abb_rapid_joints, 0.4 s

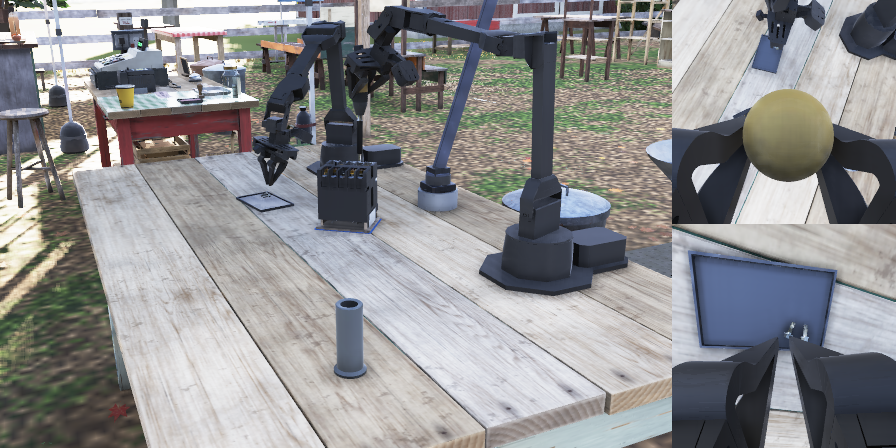R joints 40 9 114 -10 55 28, 360 -253 51, 14 -7 -99, 31 -95 11, 10. L joints 70 3 78 0 67 0, 224 20 302, 19 -50 -85, -94 -35 0, 35. Camera 897 1484 525, -36 -88 -31, -92 39 -2
T_ROB_R: MoveAbsJ [40.5,9.0,113.7,-10.2,54.5,27.9], vmax, fine, tool0;
T_ROB_R: g_MoveTo 9.7;
T_ROB_L: MoveAbsJ [70.0,2.9,77.6,-0.3,67.4,0.4], vmax, fine, tool0;
T_ROB_L: g_MoveTo 35.3;

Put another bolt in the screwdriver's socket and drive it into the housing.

T_ROB_R: MoveAbsJ [34.4,12.1,112.3,-1.9,53.8,35.1], vmax, fine, tool0;
T_ROB_L: g_MoveTo 25.1;
